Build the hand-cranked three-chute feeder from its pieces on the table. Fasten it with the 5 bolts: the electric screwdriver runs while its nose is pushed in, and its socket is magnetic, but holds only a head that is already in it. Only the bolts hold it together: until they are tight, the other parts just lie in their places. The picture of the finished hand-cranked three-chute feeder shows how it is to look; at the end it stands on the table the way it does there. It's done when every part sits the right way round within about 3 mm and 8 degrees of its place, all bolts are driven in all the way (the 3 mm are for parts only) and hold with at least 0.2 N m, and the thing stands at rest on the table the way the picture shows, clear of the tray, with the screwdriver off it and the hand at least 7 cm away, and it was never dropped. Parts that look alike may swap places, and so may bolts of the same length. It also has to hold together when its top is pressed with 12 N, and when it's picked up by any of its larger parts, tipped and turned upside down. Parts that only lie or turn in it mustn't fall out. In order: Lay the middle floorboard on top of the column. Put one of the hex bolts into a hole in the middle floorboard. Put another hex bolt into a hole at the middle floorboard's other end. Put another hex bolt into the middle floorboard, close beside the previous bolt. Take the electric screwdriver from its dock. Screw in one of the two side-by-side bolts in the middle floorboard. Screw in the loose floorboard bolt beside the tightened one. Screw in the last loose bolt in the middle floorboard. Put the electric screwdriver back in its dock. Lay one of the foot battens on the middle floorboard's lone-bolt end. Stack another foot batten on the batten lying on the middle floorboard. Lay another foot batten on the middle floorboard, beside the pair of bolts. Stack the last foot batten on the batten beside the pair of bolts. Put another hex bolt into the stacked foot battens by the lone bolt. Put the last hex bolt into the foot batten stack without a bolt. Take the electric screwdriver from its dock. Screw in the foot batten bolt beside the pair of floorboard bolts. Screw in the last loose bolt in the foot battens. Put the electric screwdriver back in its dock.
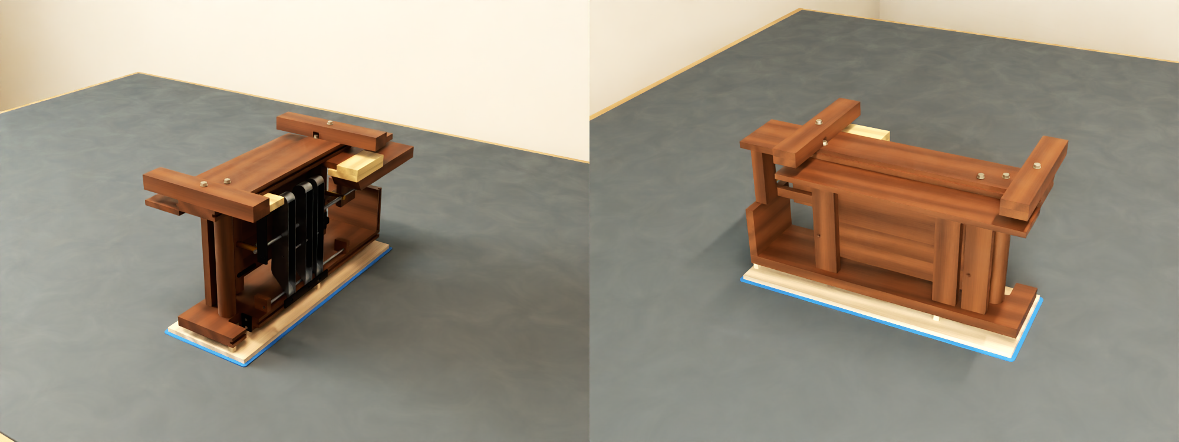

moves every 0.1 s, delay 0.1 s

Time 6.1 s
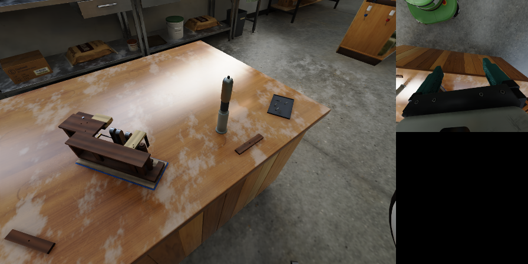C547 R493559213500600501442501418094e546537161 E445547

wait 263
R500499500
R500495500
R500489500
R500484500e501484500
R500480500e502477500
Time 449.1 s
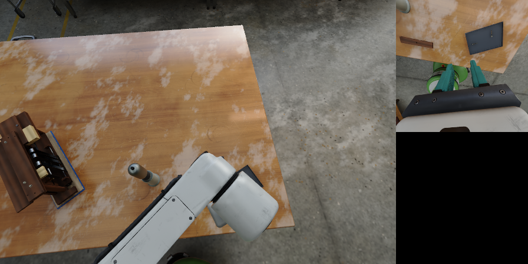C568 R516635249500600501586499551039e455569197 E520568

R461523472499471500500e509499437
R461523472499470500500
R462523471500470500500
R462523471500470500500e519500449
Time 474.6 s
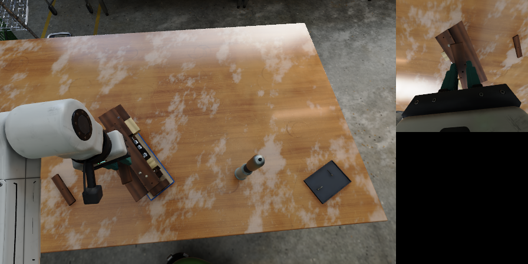C568 R450619277500600501411501455023e456571195 E520568

R488506524501460501500
R488506524500459500500e505502525
R488507524500459500500
R487506525501459501500
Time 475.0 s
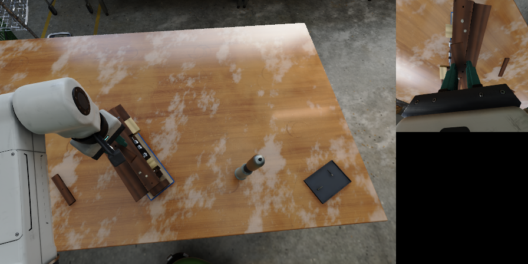C568 R445622288499600501452500412023e458572206 E520568

R488506525501460501500
R488506525500460500500e506496528
R488506525500460500500
R488506524501461501500
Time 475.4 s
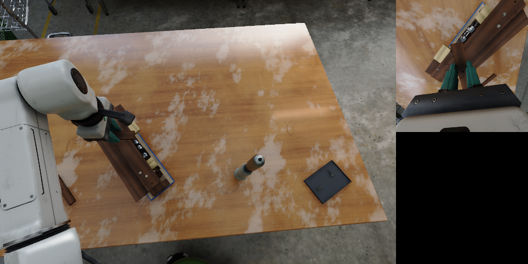C568 R440624297499600500502500400023e460572218 E520568

R490507521501464501500
R492511516500472501500
R495516512500482501500
R497515506501491501500
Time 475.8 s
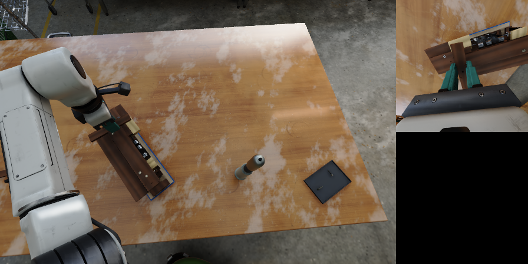C568 R435628307499600499557500418023e464569229 E520568

R499512502e501500502
R499506500
R500501500500500500500
hold
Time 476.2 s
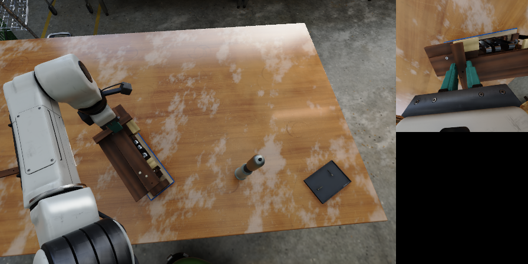C568 R434634309498600500564501423023e465569232 E520568

hold
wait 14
R500500500
R500501500498500502500
R500502500497501504500
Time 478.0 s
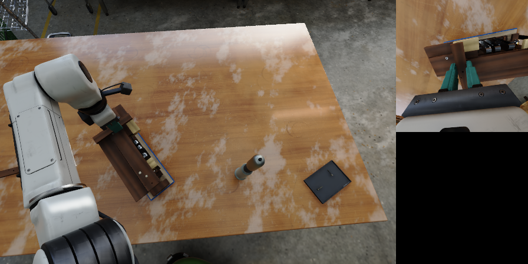C568 R434634309498600499564501423023e465569232 E520568

R500502500497501503500
R500501500
R500501500
R500502500
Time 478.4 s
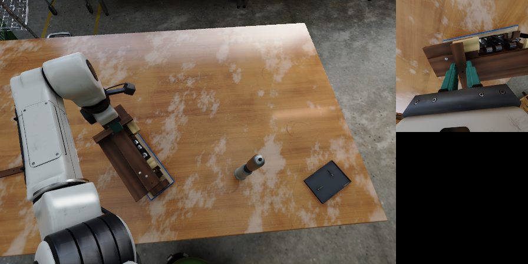C568 R434635309495600496563500422023e465569233 E520568

R500502500
hold
R501501500
hold
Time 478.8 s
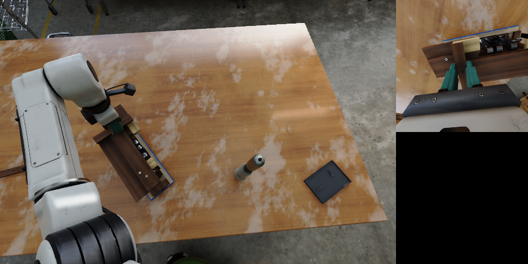C568 R434635309495600496563500422023e466569234 E520568

hold
hold
hold
hold
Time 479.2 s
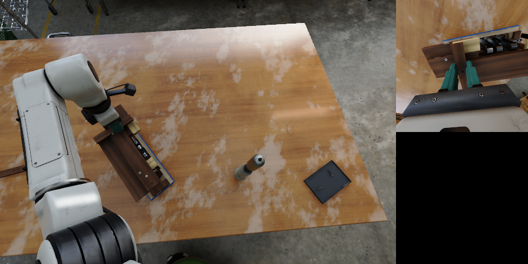C568 R434636309495600496563500422023e466569234 E520568

hold
hold
hold
hold
R500500500500500500515
R500500500500500500509
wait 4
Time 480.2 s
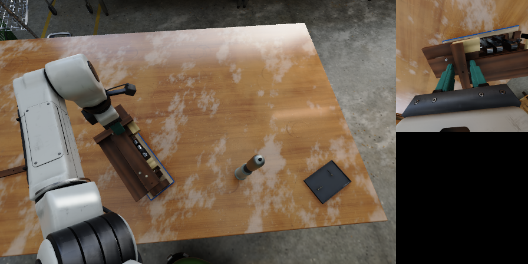C568 R434636309495600496563500422035e466569234 E520568

hold
hold
R500494500
R500485500
R499474500
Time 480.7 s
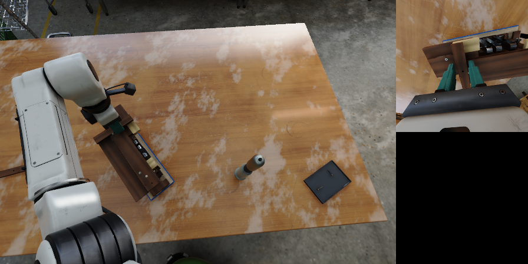C568 R435634309495600496563500422032e466569234 E520568

R499467500
R499460500
R501456499
R502460499e491484498
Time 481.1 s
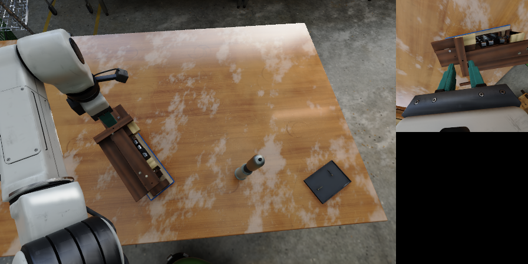C568 R434619309495600496563500422032e463565232 E520568

R501472499
R499484499
hold
hold
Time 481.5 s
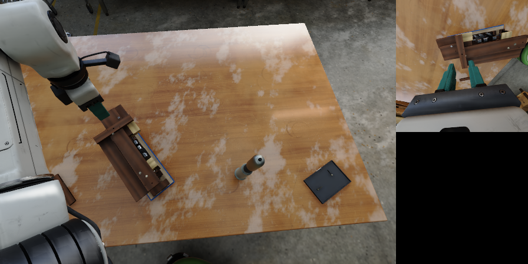C568 R434609309495600496563500422032e460560232 E520568

hold
hold
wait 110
B499502500
B498505500
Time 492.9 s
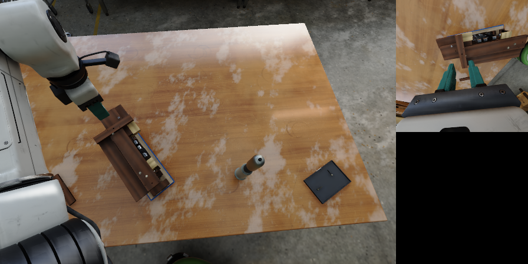C568 R434609309495600496563500422032e460560232 E520568

B496508500
B495511500
R500499500 B494513500
B492516500
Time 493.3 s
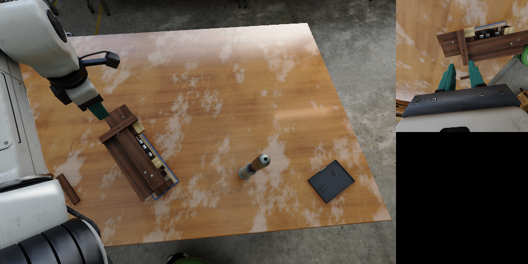C568 R434609309495600496563500422032e461560232 E520568

B491519499
B490522500
B488524500
B487527499
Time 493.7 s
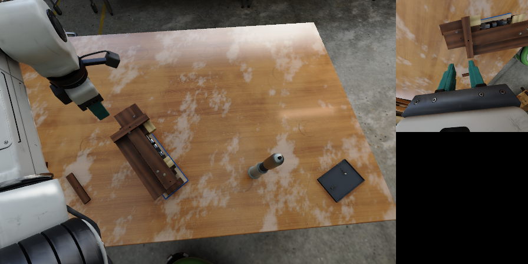C568 R434609309495600496563500422032e460560232 E520568

B486529500
B485531500
B485533499
B484534500
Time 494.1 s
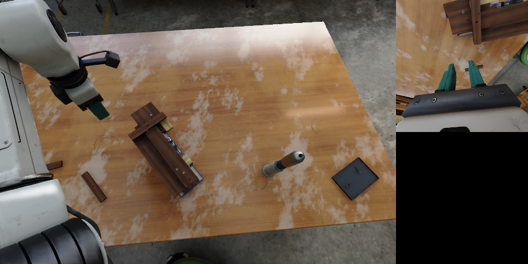C568 R434609309495600496563500422032e462560232 E520568

B483536500
B482538499
B482539500
B481539500
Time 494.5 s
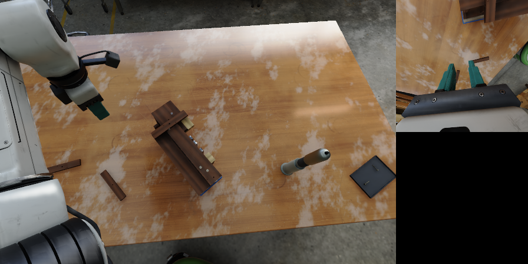C568 R434609309495600496563500422032e462560232 E520568

B481540499
B481541499
B480541500
B480541500
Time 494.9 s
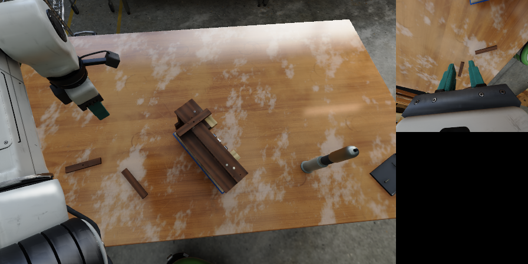C568 R434609309495600496563500422032e460560232 E520568

B481541500
B481541500
B481540499
B482539499
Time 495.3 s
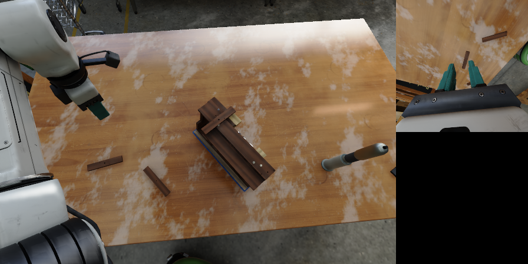C568 R434609309495600496563500422032e462560232 E520568

B482538500
B482536500
B483535500
B484534499
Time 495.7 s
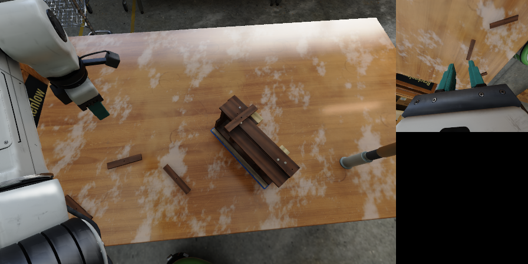C568 R434609309495600496563500422032e462560232 E520568

B485532499
B486530500
B487528500
B488525500
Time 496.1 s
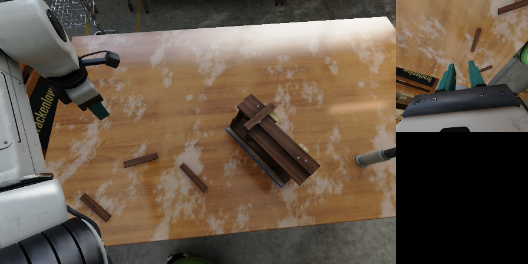C568 R434609309495600496563500422032e462560232 E520568

B489523500
B490521500
B492518500
B493515500
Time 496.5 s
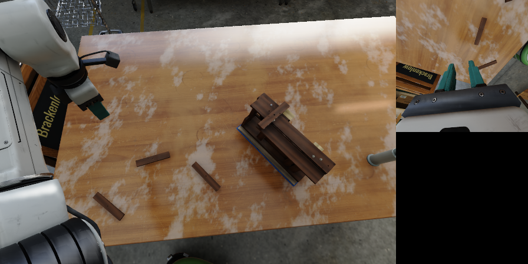C568 R434609309495600496563500422032e460560232 E520568

B494512500
B496509500
B497506500
B498503499
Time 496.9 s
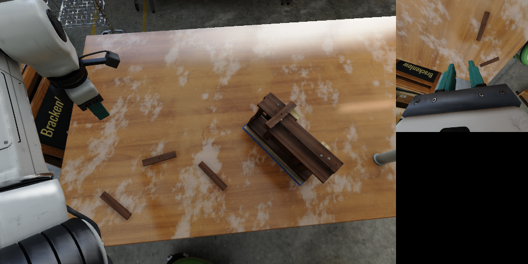C568 R434609309495600496563500422032e460560232 E520568

hold
hold
hold
hold
hold
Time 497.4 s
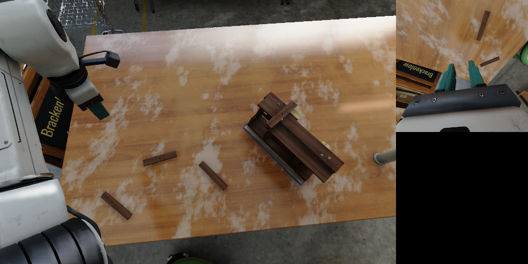C568 R434609309495600496563500422032e460560232 E520568

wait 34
R500500500500500500507
R503502499500502500500
R507504497500504500500
R515509493500508500500
R524515490500512499500
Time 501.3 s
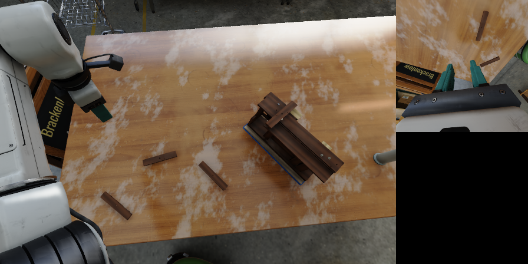C568 R436610308495600496560500420039e460561231 E520568

R531520488501516499500
R534523487501518499500
R536524486500519499500e507523480
R537525486500519499500
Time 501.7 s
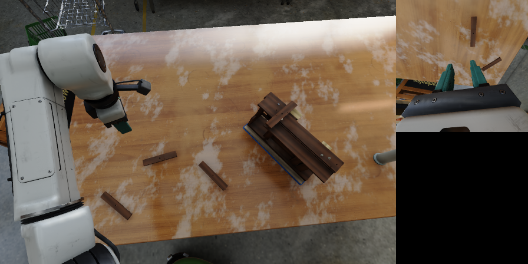C568 R448618304495600498542501409039e462572224 E520568

R537524485500518499500
R537524484500518499500e509520482
R536523484500519499500
R535523485500519499500
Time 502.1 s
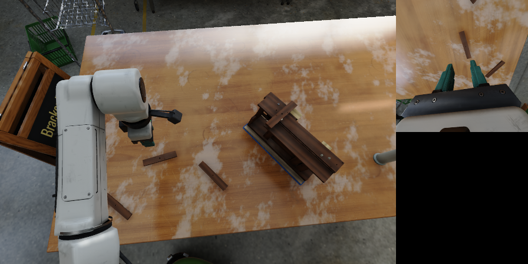C568 R466630297495600500512501401039e466581215 E520568

R535524486499519498500
R535524486499519498500e509513487
R534524485500518499500
R534524485500518499500
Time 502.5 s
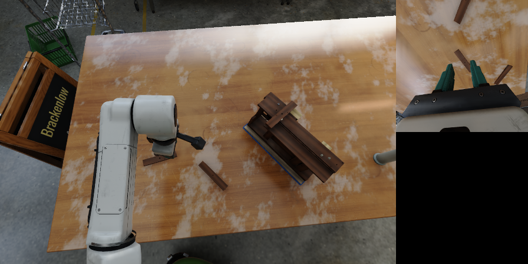C568 R481640291497600501484501401039e471588209 E520568

R535524484500519499500
R536524484499519499500e508509489
R536524484499519499500
R536524484499519499500
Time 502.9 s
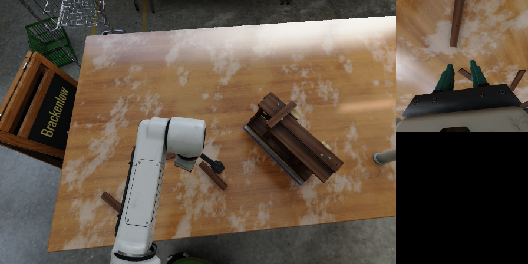C568 R494649285498600501461501408039e475593203 E520568

R536523484500518499500
R534522485500517499500
R527522488499514499500
R520523492499510499500
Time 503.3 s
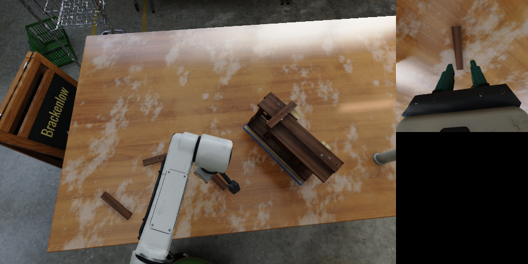C568 R509659278500600501437501422039e478596200 E520568

R512521496500506500500e503503502
R505519499500503500500
R501512500
R501505500
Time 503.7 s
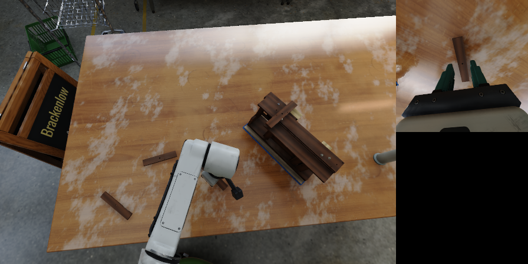C568 R515669276500600500430500429039e480598201 E520568

hold
hold
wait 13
R499502500
R497509501
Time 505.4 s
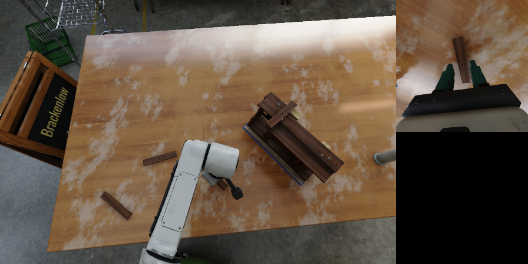C568 R515670276500600500430501429039e481598201 E520568

R496515502
R498515501
R500511500
R500506500
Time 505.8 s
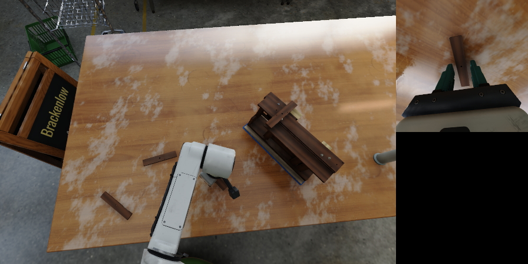C568 R514675277500600500430501429039e482599201 E520568

hold
hold
R500499500500500500461
hold
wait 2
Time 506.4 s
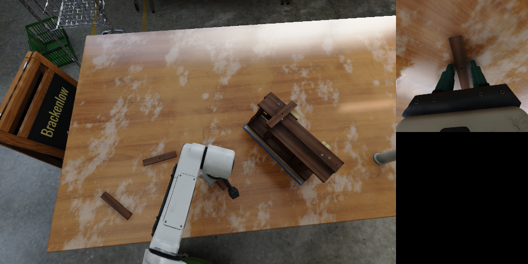C568 R514676277500600500430501429039e482599202 E520568

hold
hold
hold
hold
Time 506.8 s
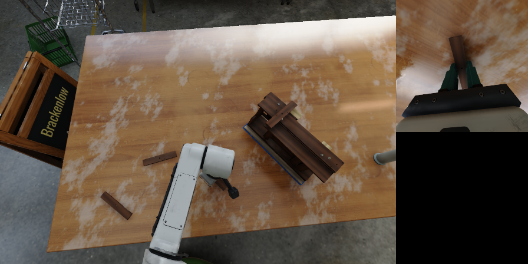C568 R514676277500600500430501429023e482599202 E520568

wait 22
R500498500
R500493500
R501486501501501500500
R504478503500503500500
R507474505500506500500
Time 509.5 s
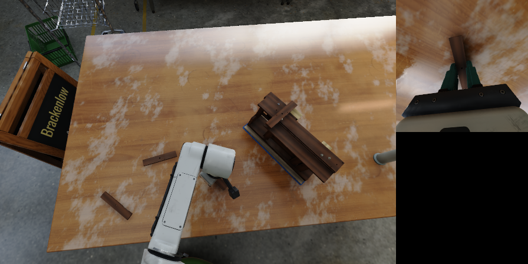C568 R514674277500600501429501429023e481599201 E520568

R511473510500510500500
R515473513500513500500
R520472516500516500500
R523470517500519500500
